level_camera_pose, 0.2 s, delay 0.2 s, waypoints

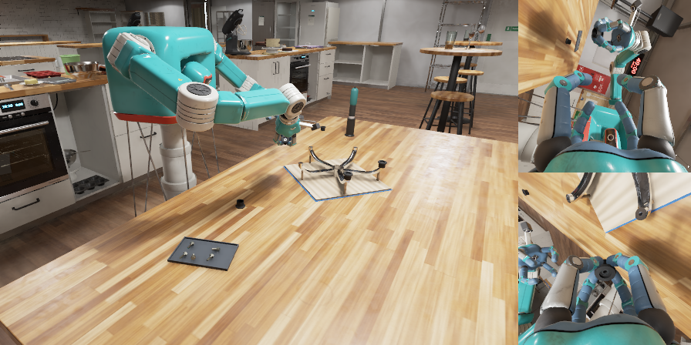R 94 362 1084, 2 78 63, -86 34 -39, 17, tips 0 -12 122, 13 0 123, 0 19 123, -17 0 123. L 70 321 1265, -23 0 -97, 90 -38 -21, 50, tips 0 32 123, 32 0 123, 0 -31 123, -32 0 123. Base. Camera 512, 0 41 91, 100 0 0
R524591521502578563414534461017t500500500i500500500m500500500r500500500 L518580566477500403590462479050t500500500i500500500m500500500r500500500 B500500500

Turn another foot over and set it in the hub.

R529597517499598518423511437003t500508496i487504494m501482490r517504491 L518580566477500403590462479049 B499500500
